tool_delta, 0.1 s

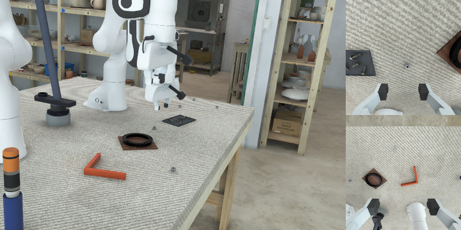R -32 211 1065, 0 100 0, -36 0 -93, 80. L -10 417 1499, 0 100 0, -58 0 -82, 51. Camera 528, 3 29 96, 100 -9 0

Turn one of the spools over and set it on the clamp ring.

R500500500 L487509533500500502500
